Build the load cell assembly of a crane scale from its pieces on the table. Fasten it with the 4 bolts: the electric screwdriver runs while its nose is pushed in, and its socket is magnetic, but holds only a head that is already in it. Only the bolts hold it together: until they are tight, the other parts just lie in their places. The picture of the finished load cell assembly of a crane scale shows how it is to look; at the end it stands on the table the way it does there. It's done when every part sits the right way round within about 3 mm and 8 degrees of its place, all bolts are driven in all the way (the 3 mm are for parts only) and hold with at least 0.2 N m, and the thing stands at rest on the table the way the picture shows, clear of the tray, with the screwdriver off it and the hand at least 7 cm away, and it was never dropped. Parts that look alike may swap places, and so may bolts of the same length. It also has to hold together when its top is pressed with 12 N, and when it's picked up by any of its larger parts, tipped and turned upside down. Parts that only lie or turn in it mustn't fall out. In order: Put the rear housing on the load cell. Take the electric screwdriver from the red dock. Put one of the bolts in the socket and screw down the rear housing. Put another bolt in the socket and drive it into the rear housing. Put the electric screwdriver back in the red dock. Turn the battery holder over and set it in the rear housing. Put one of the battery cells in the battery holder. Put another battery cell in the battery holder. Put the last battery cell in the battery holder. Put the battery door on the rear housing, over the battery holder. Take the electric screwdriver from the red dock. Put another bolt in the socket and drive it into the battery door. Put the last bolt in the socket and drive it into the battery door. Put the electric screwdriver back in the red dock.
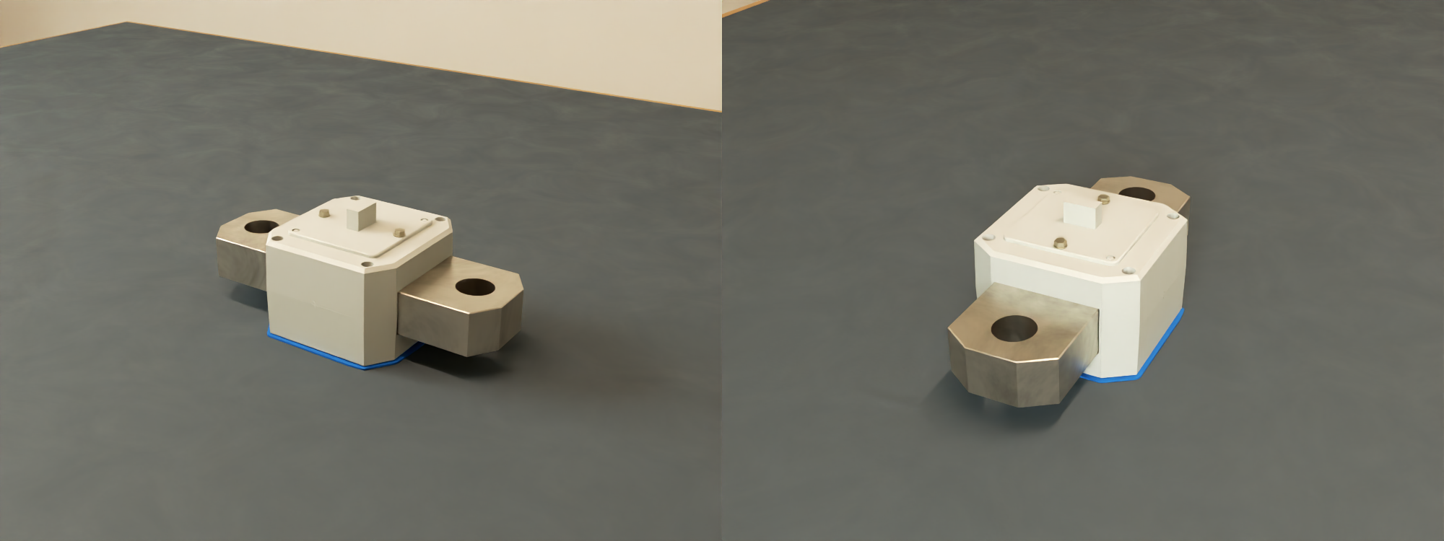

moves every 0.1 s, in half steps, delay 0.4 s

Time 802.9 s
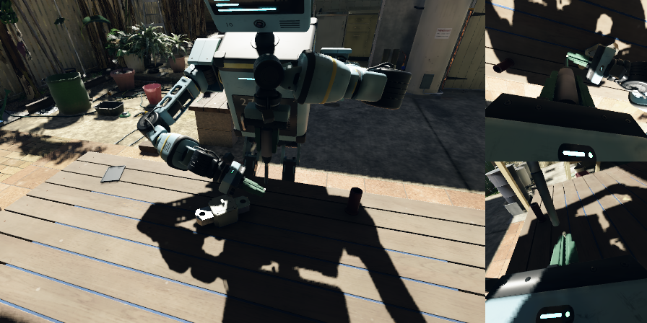C534 R513637415590536474472499404002e411613486 L513599416500600501404499529033e588560424

R500500500
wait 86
R501496502501500502500
R500486506502500508500
R499480511503500510500e483456486
R498484509
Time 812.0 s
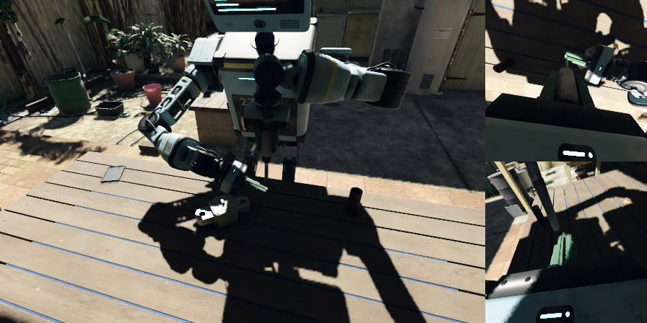C534 R513637415590535474472500404002e411613486 L513600417500600501404499529033e588560424

R499488502501500502500
R500490500
R500490500500500500509
hold
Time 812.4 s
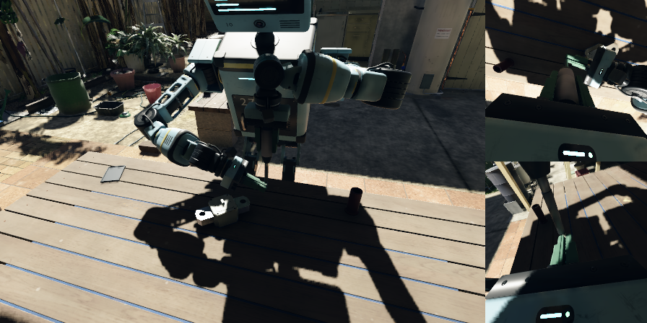C534 R512634417588540474472500404002e409607485 L513600417500600501404499529033e588560424

R500494500500500500509
hold
hold
hold
